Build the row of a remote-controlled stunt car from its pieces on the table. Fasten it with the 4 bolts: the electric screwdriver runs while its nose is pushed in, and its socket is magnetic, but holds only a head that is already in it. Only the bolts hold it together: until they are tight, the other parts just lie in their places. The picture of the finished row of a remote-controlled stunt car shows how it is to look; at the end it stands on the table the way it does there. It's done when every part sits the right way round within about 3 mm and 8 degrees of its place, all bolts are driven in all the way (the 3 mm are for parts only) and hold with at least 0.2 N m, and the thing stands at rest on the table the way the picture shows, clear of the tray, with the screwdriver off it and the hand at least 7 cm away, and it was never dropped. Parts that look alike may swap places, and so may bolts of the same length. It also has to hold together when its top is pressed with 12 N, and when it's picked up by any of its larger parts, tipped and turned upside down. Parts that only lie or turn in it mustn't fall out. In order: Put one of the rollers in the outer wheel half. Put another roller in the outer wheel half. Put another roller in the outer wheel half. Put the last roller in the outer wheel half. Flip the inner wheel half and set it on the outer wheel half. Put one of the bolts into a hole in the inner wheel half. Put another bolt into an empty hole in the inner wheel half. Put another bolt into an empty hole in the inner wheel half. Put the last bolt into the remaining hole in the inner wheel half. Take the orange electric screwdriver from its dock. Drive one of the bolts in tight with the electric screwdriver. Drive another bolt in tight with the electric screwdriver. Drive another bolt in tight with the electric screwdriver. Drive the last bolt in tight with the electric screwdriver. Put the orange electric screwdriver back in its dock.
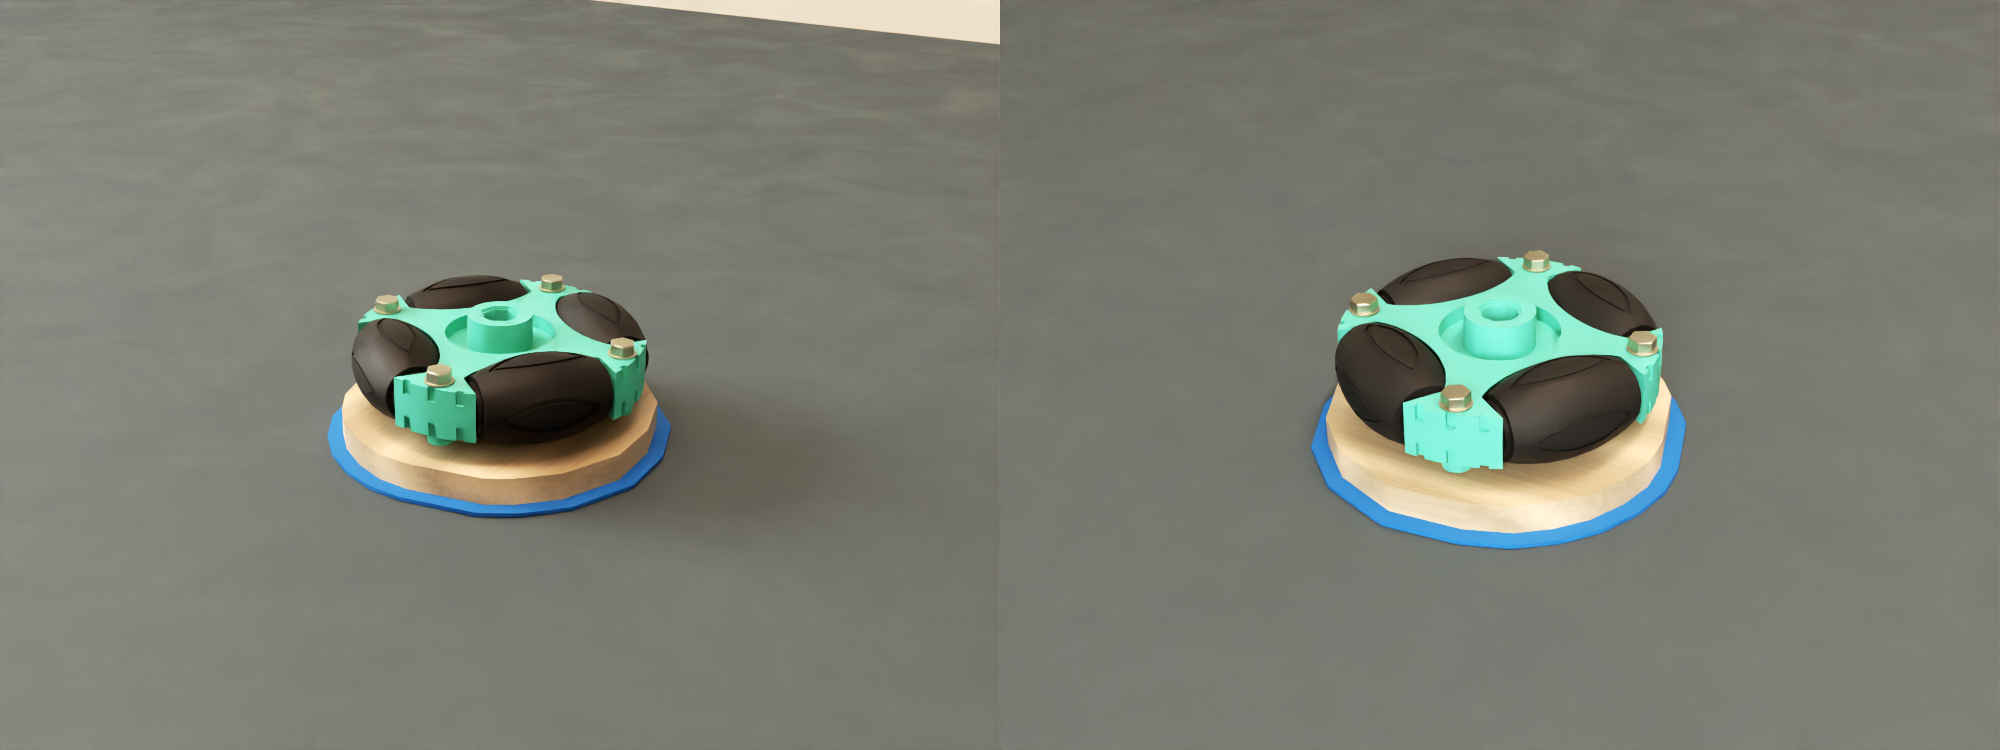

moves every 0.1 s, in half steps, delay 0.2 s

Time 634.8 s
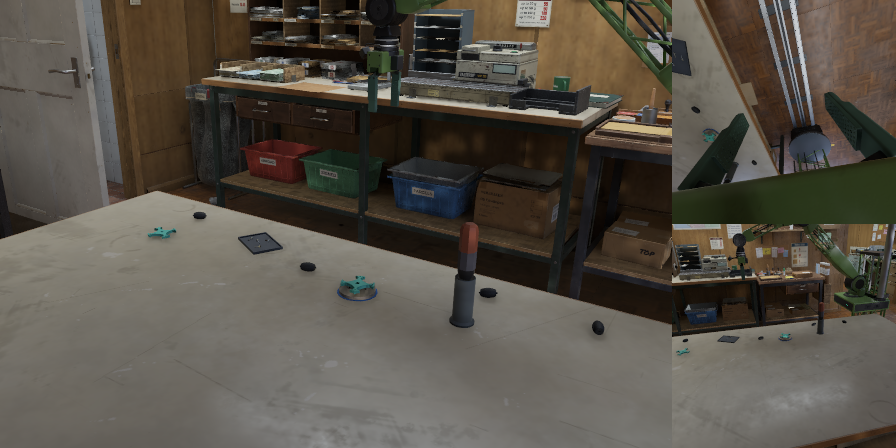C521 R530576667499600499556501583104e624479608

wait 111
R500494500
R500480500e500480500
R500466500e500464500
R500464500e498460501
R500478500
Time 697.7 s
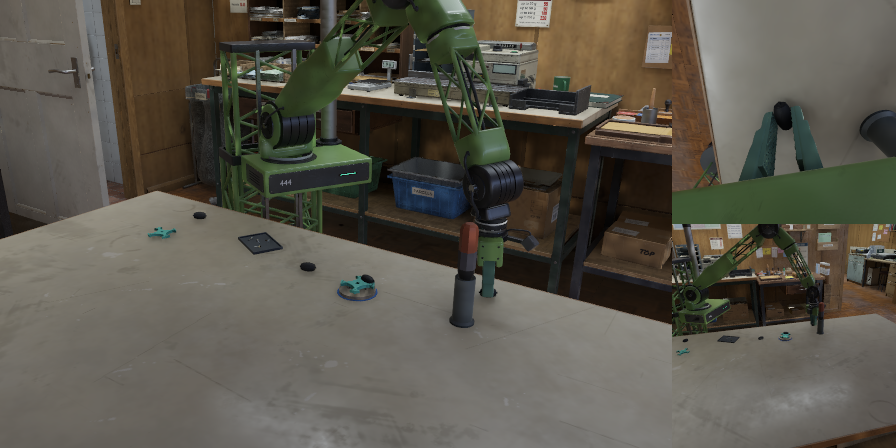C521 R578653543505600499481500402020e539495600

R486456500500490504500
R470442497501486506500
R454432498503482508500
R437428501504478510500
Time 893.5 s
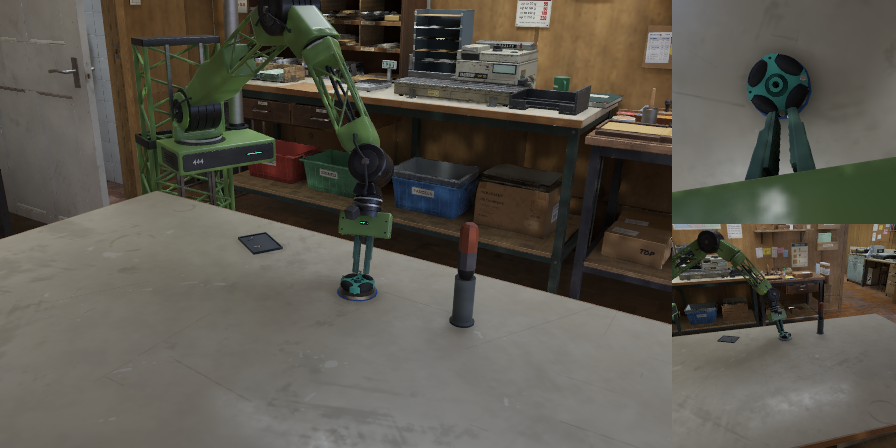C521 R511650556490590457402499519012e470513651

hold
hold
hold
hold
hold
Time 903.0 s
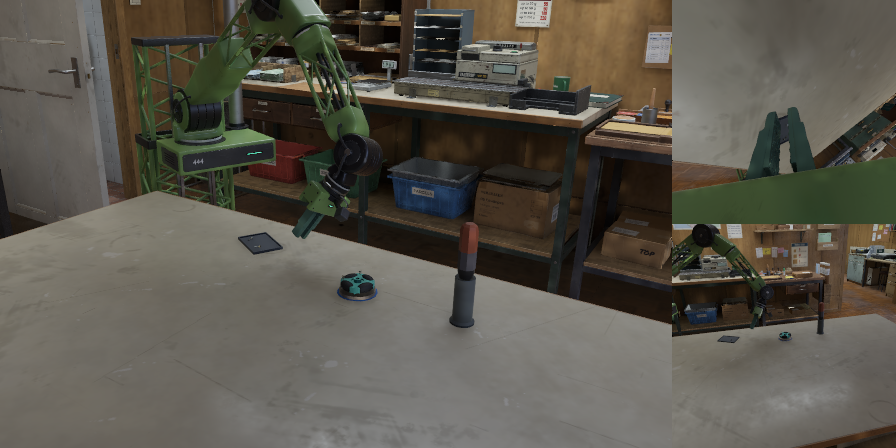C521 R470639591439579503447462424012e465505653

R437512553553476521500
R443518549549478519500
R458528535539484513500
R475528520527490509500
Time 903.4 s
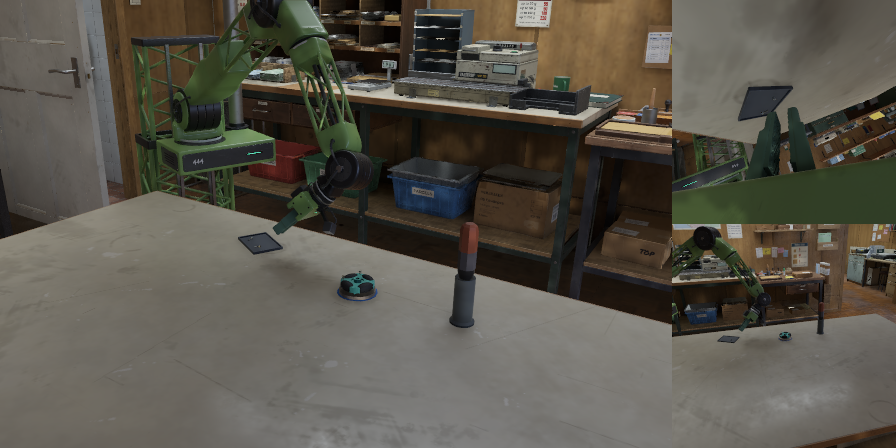C521 R457641602426564518468489406012e465510650

R487526510516494507500
R495518503508496505500
R498512501
R501510502
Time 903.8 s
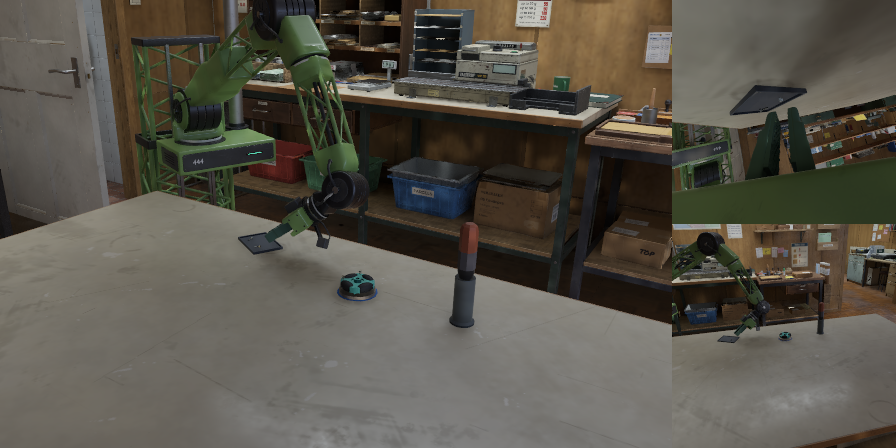C521 R453646605421558522473500404012e467516647

hold
R502500499
hold
hold
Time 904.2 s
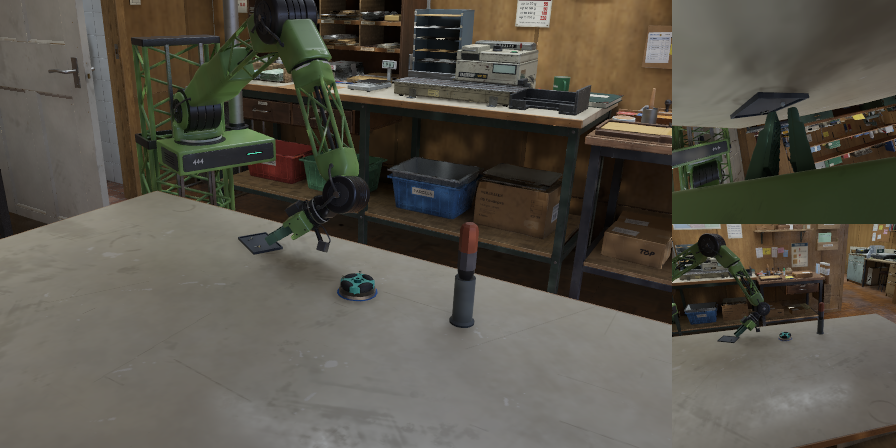C521 R454648605421557522474500404012e467517646

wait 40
R498500501
R492502503
R487502506
R481502507500498500500
R477504509500496500500
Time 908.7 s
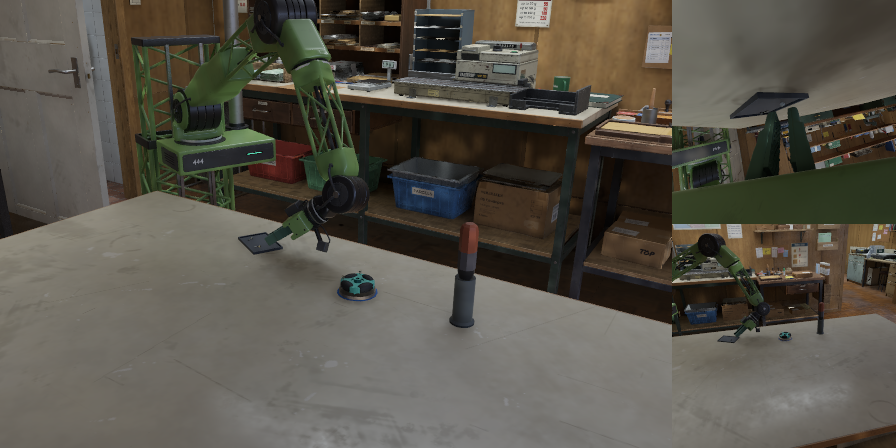C521 R453648605421557522474500404012e467517646

R475508509
R475508509500498500500
R483508506
R493510504502498499500
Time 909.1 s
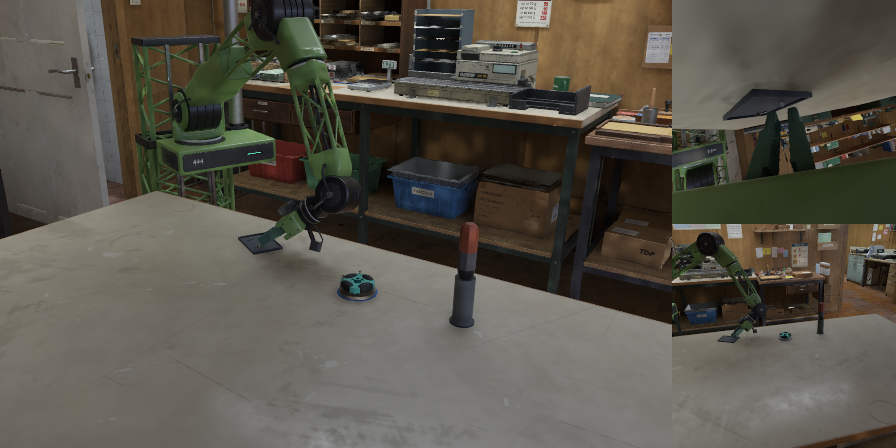C521 R447649607421557520475500403012e465515646

R498510501
R497506499500500500500
hold
R500500500
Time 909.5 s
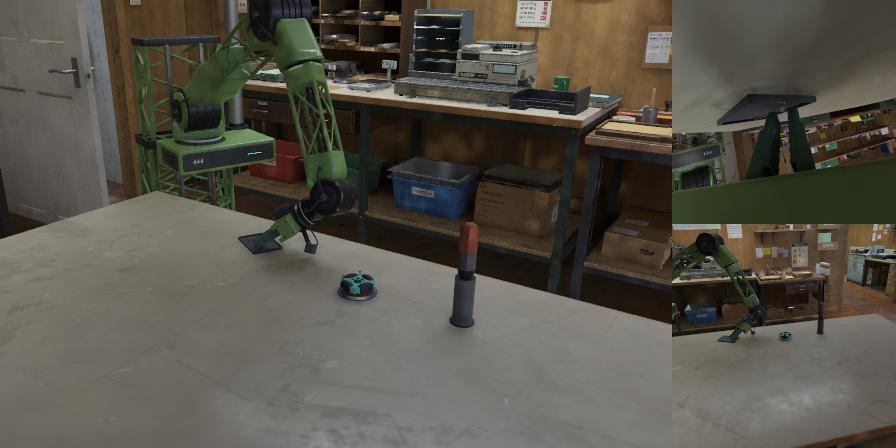C521 R446651607421558520476501403012e465516645

hold
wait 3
R500504500
R500506500
R500506500
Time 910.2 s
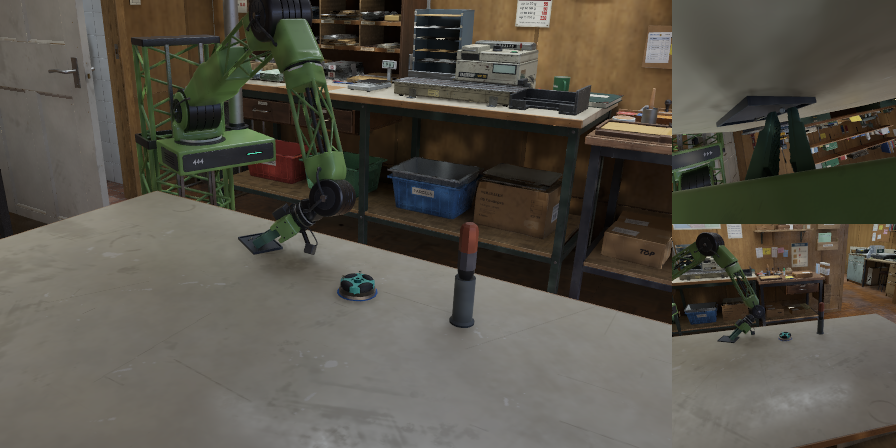C521 R445651607421558520476501403012e465516645

hold
hold
R500502500500500500494
R500502500500500500494
R500502500500500500489
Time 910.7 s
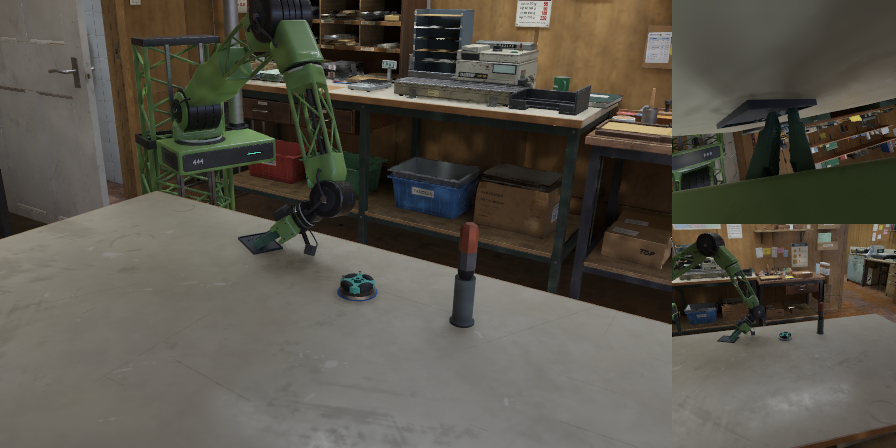C521 R445651607420557520476501403011e465516645

hold
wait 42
R500500500
R500492500
R502482499501500497500
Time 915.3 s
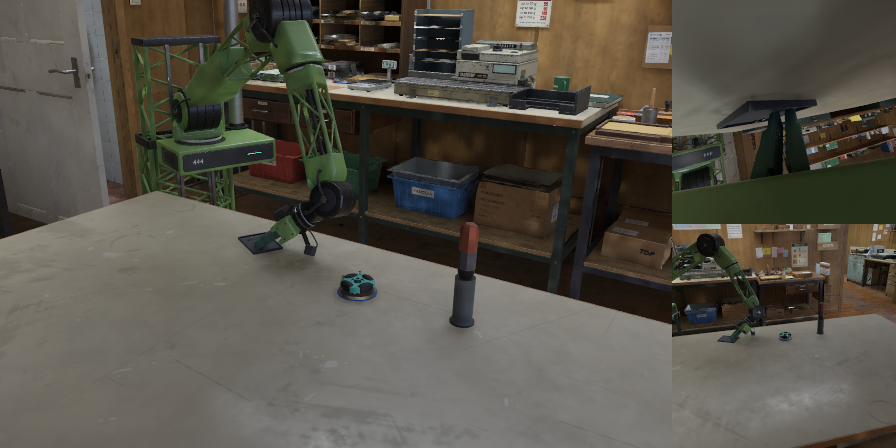C521 R445652607420557520476501403006e465517645

R502474499505498492500
R506468494509494488500
R518456479514492482500
R532452464519490474500
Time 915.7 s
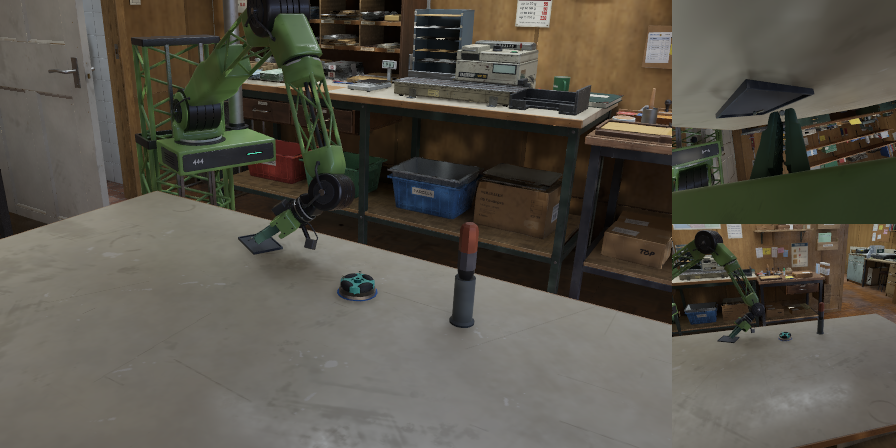C521 R446646607423561520479505402006e462511647

R546464445524486466500
R559478433527480460500
R567490426527478457500
R568496427526476455500
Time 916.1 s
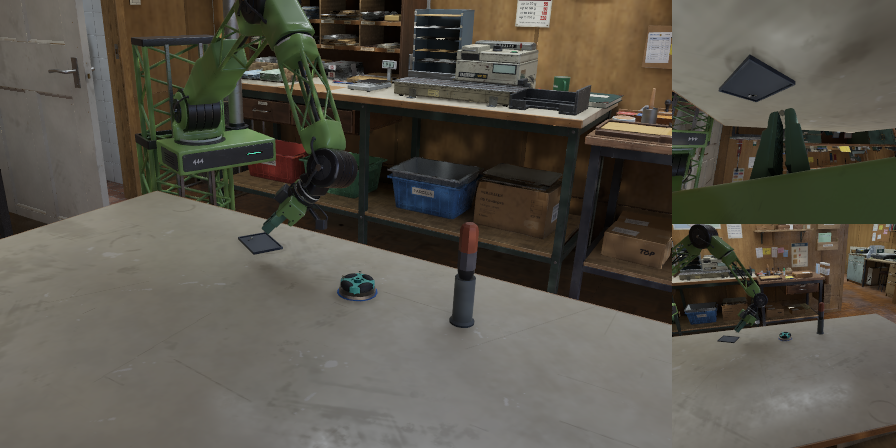C521 R456638595437574524494526404006e457506647

R569502429524474452500
R569504429522472451500
R571502428519472451500
R572502427518472449500
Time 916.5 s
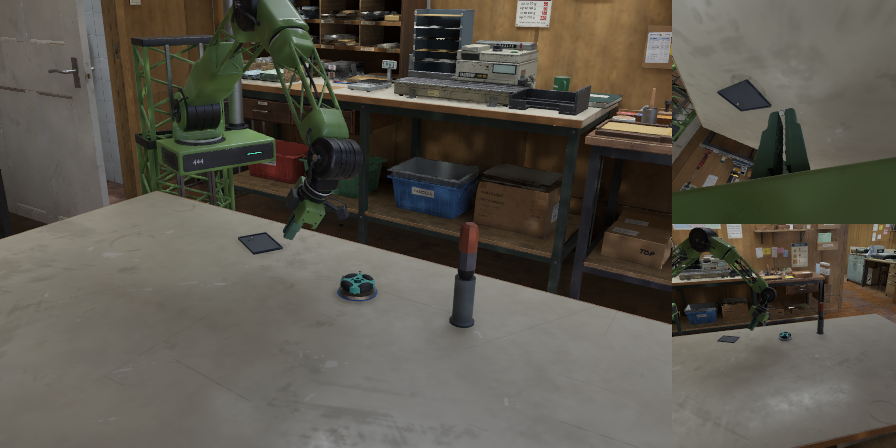C521 R472637579460587529524541412006e454511642

R573500424515470448500
R574498426512470450500
R575498428510470451500
R571500428507472451500
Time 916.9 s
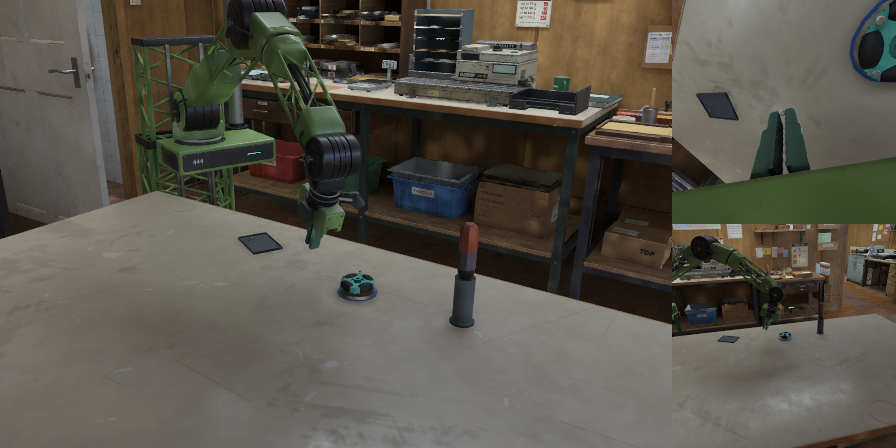C521 R489637563487593534558535427006e452523634

R570504426504474453500
R567504430501476457500
R554512443502480466500
R535518462501488476500
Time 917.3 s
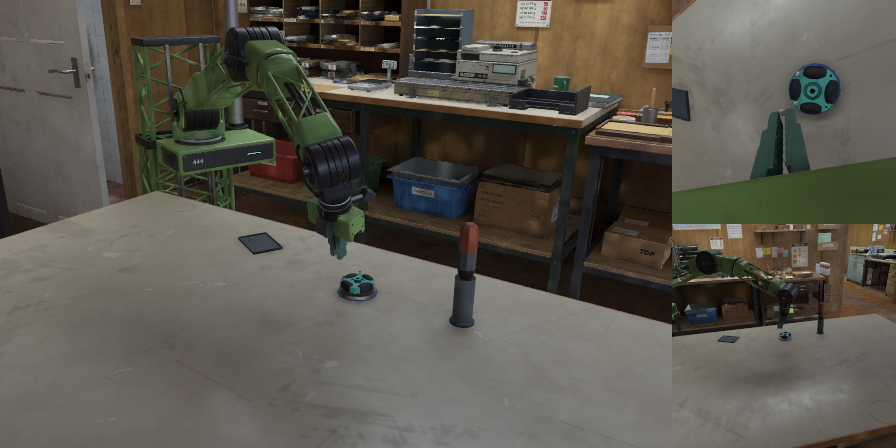C521 R504636547511592537581513443006e451543625

R520520478500494486500
R508516490500496493500
R502514496
R502510499
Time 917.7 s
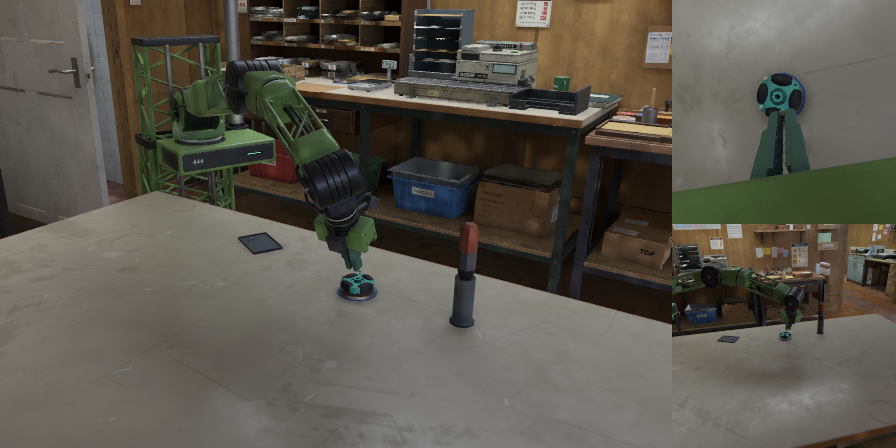C521 R509640541520590539586503449006e451556621

hold
hold
hold
hold
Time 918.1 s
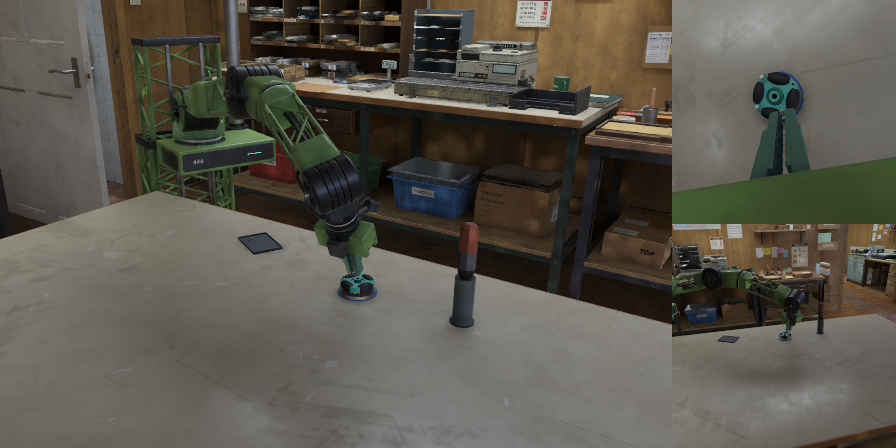C521 R510641541520590539586503449006e451558620

R500502500
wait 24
R498502501
R497508499
R497516495
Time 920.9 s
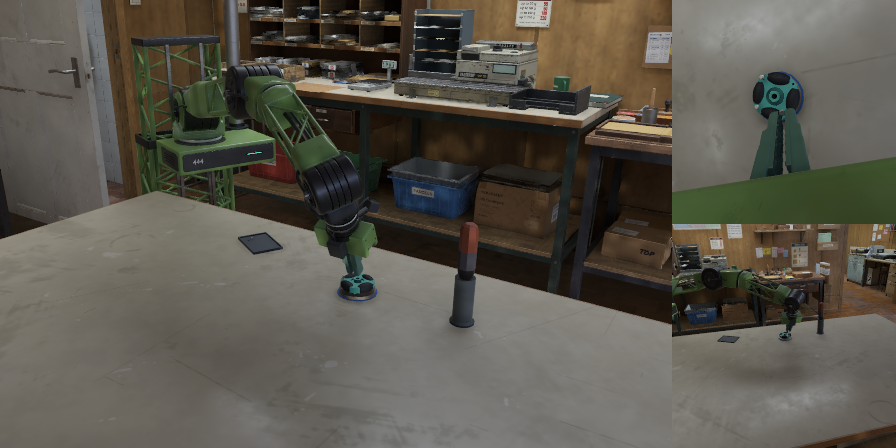C521 R510641541520590539586503449006e451558620

R497524495
R498522497
R498518497
R499514498
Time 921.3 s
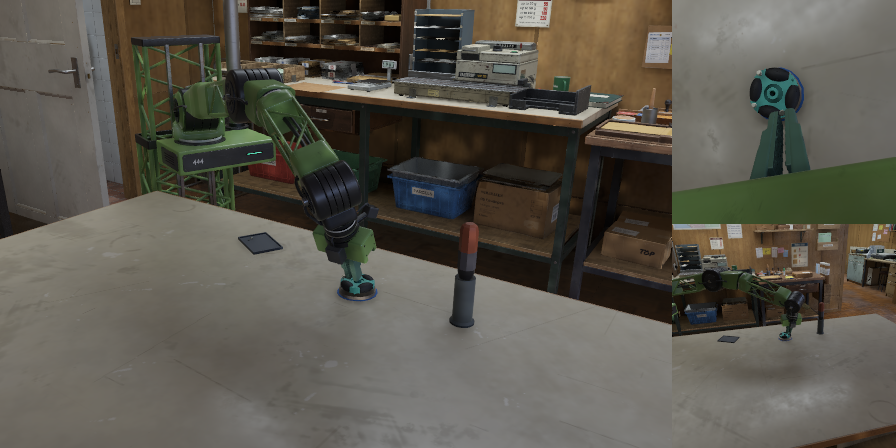C521 R509645541520590539586503449006e451561619

R500510500
hold
R500502500
hold
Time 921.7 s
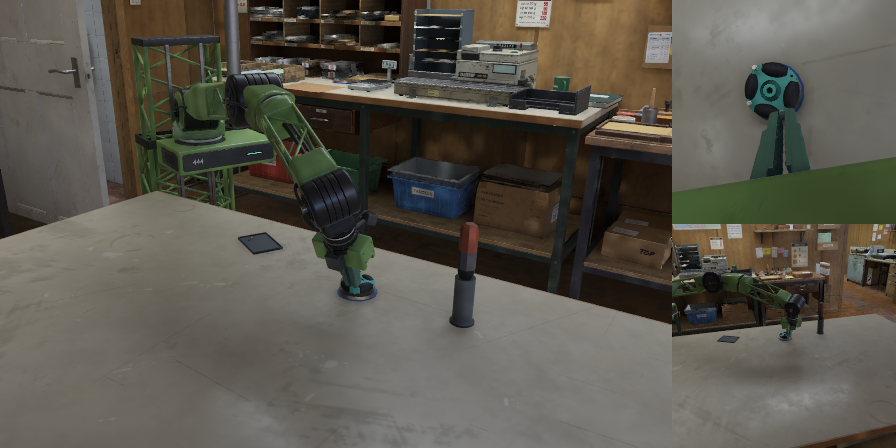C521 R509647540520590539586503449006e451563619

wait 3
R499502498
R497504499
R497504499
R500502500
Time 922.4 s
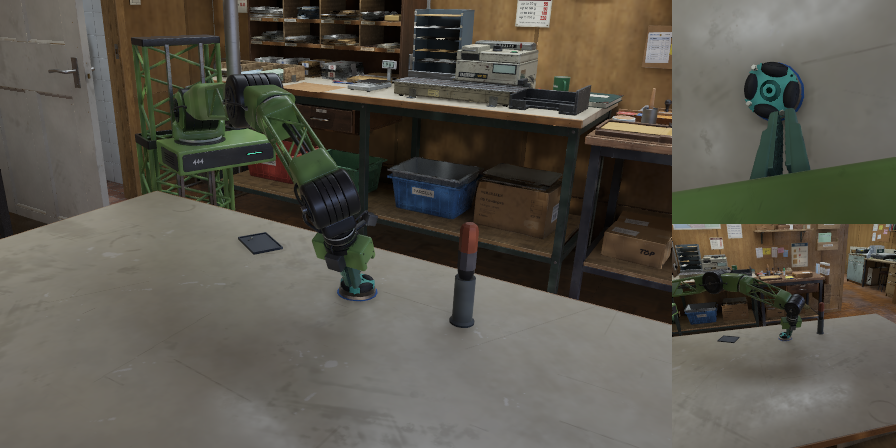C521 R509648540520590539586503449006e450563619

R500504500
R500504500
R500506500
hold
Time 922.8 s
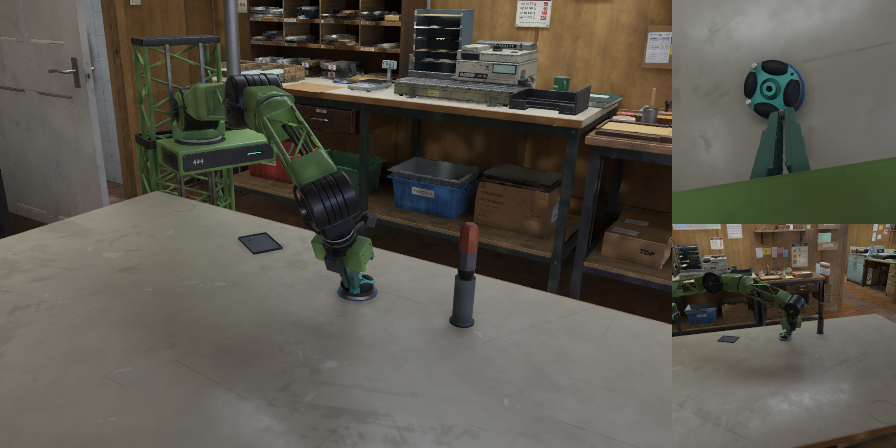C521 R508648540520590539586503449006e450563619

hold
hold
R500504500
hold
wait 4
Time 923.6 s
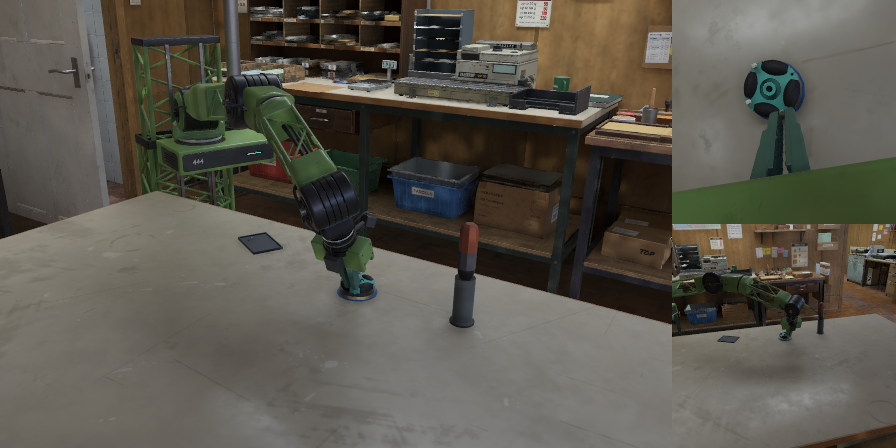C521 R508648540520590539586503449006e450563619

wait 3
R500506500
hold
R501506502
R502506499
R501506497
R499506498
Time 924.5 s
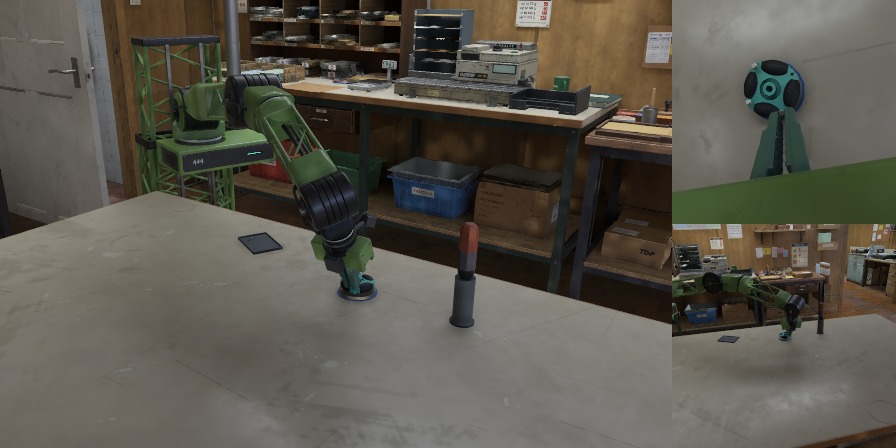C521 R508648540520590539586503449006e450563619

R497504499
R497504502
hold
R499506503
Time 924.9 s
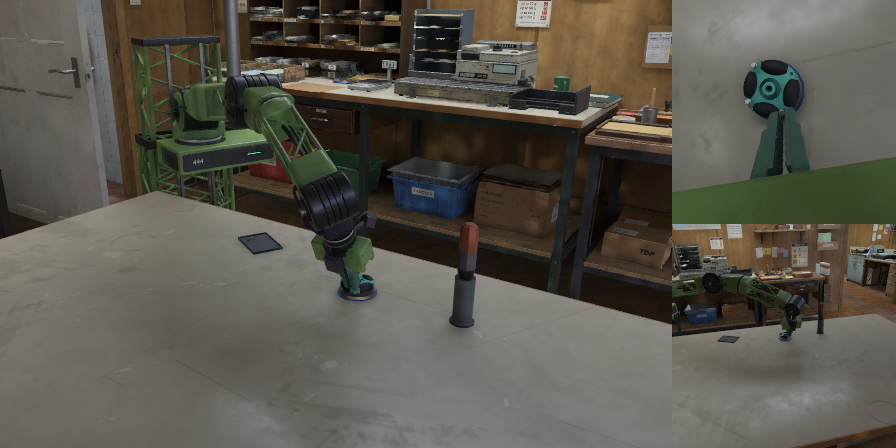C521 R508648540520590539586503449006e450563619

R502506503
R504506502
R506506501
R507506500
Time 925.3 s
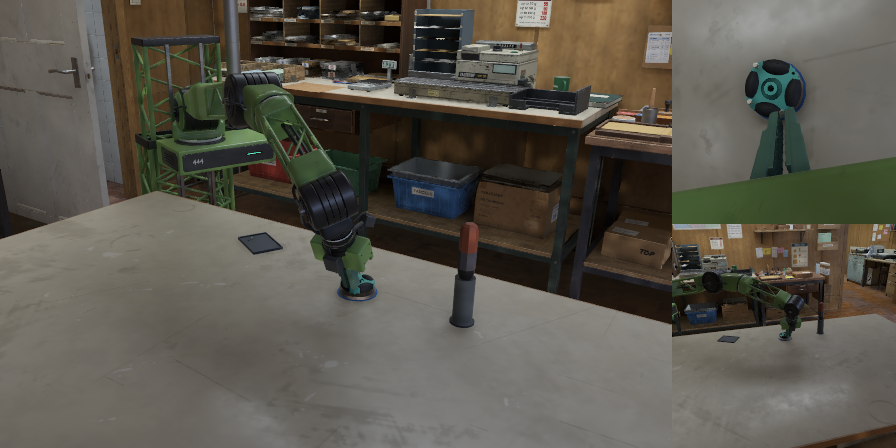C521 R508648540520590539586503449006e450562619

R506506499
R502504496
hold
R500506496
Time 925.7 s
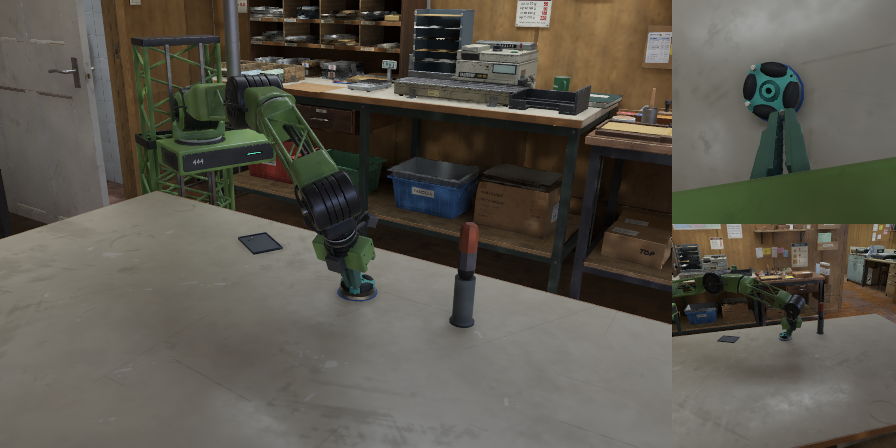C521 R509648540520590539586504449006e451564619

R497504495
R495504496
R500502500
hold
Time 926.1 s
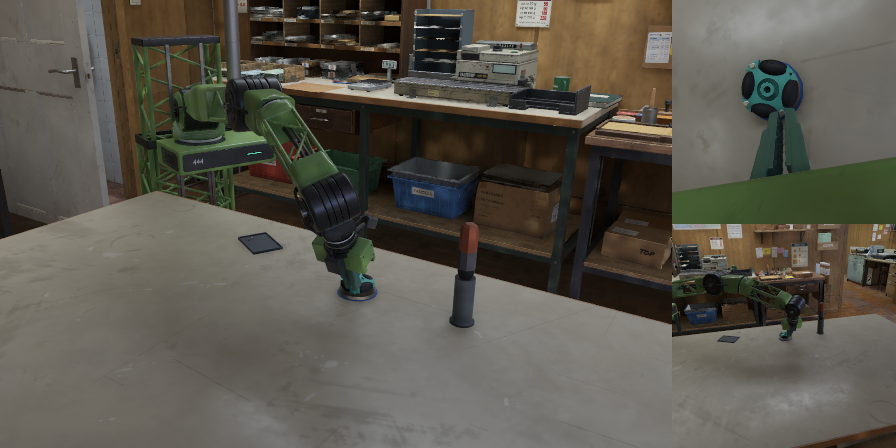C521 R509649540520590539586503449006e451565619

R502502499
R502504499
R500506500
R500504500
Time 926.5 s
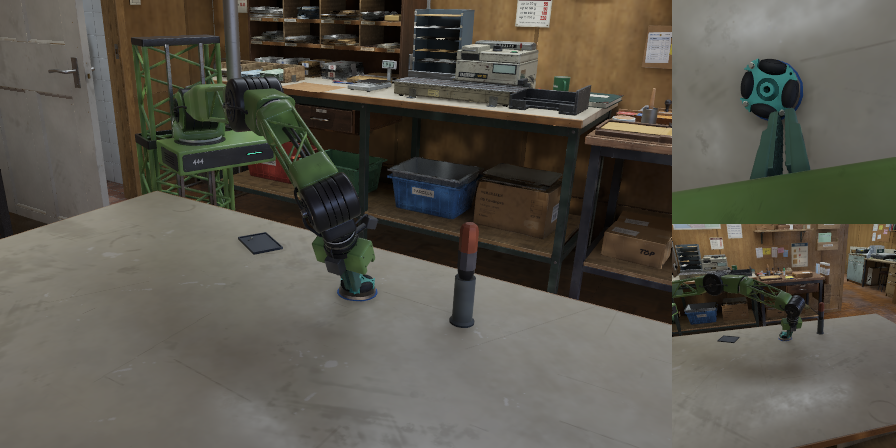C521 R509649540520590539586504449006e451565619

R500504500
R500506500498500501500
R500506500
R500508500
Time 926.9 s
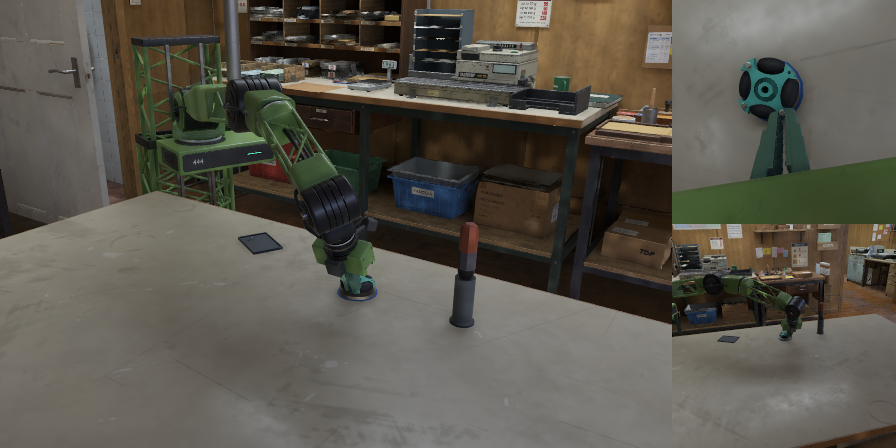C521 R509650540520590539586503449006e451565619

hold
hold
hold
R500506500
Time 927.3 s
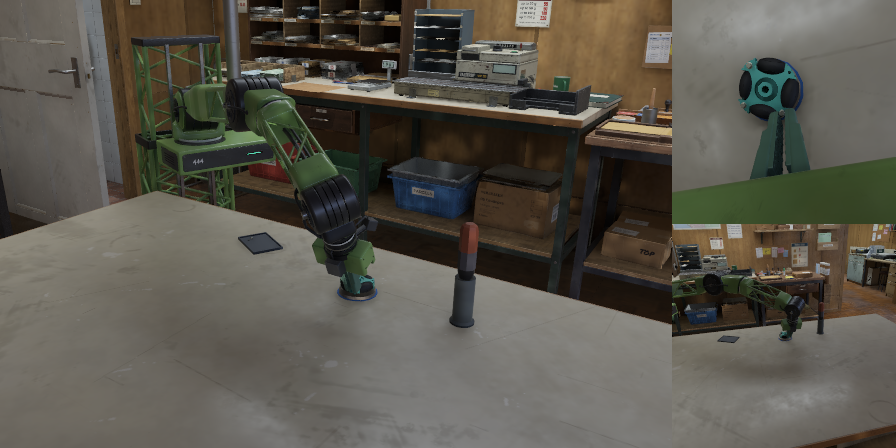C521 R509650540520590539586503449006e451565619

hold
hold
R500500500500500500500
hold
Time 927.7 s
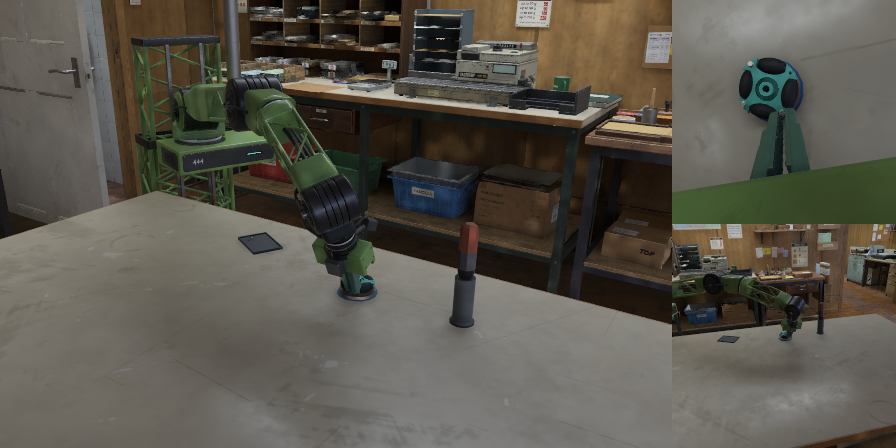C521 R509650540520590539586503449006e451565619

hold
hold
hold
hold
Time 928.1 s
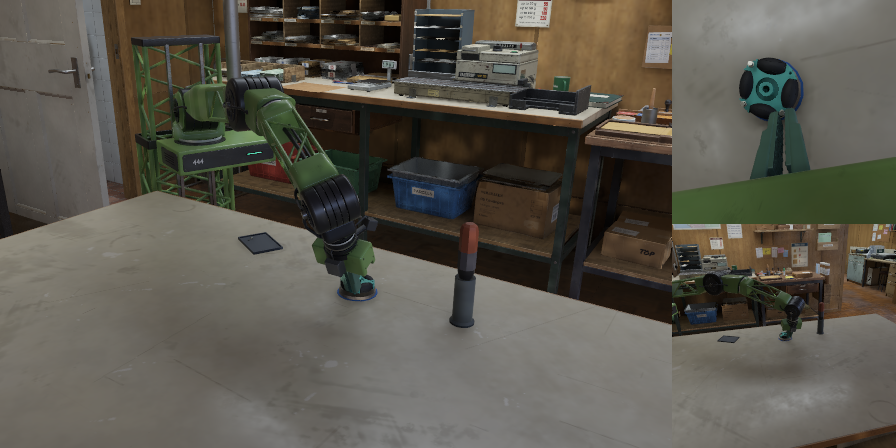C521 R509650540520590539586503449006e451564619

R500500500500500500514
R500500500500500500506
R500498500
hold
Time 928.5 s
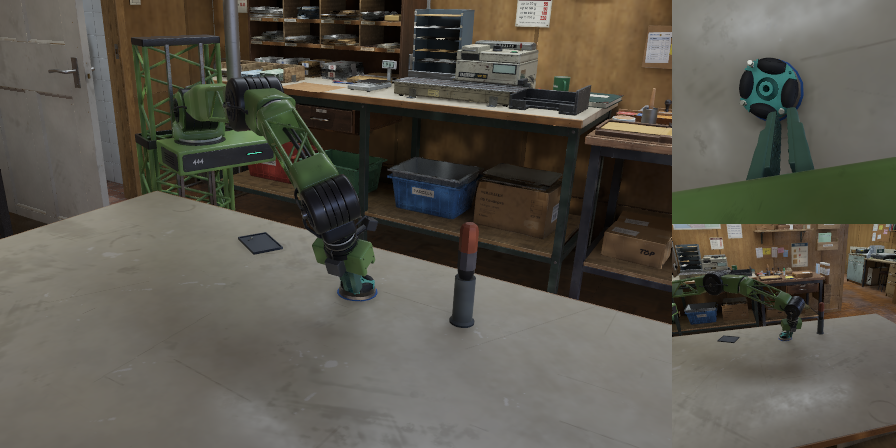C521 R509650540520590539586503449011e451564619

hold
hold
hold
hold
hold
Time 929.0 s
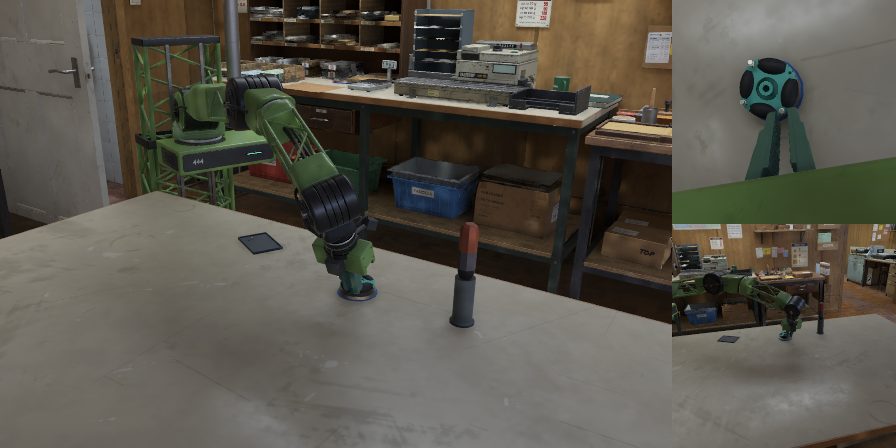C521 R509650540520590539586503449012e451564619

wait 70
R500492500
R500482500
R498470504499500503500
R492464510499498506500
R477464528497496511500
R463468547496496517500
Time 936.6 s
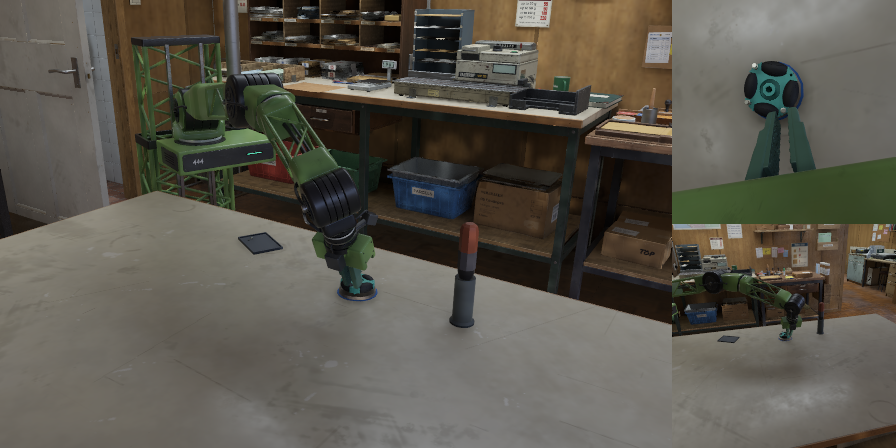C521 R508645540518591538586504449012e451559620

R452476563494496520500
R445490571491494524500
R441498576488494526500
R441498579486494527500
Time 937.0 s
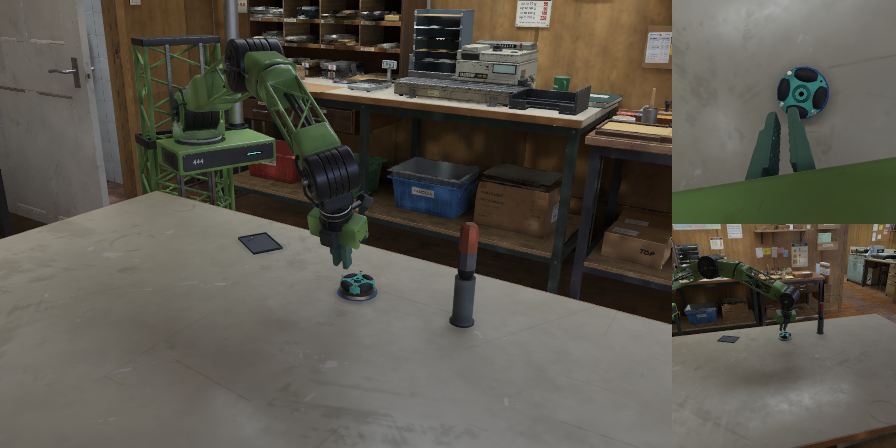C521 R500640551506593535586513451012e451533629

R440500582485492528500
R440504582482492528500
R442502581477492524500
R443500578472492522500
